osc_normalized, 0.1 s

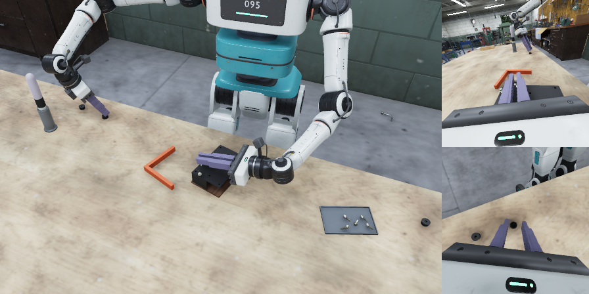R 309 -516 42, -34 25 -90, 60 80 0, 36. L 487 -61 81, -10 -98 -19, -99 10 0, 8. Base. Camera 1271 244 918, -70 -22 -68, -29 96 -1

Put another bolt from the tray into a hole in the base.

[0.000, 0.000, 0.000, 0.000, 0.000, 0.000, 0.44, -0.001, 0.003, -0.009, 0.000, 0.000, 0.000, 0.99, 0.000, 0.000, 0.000]
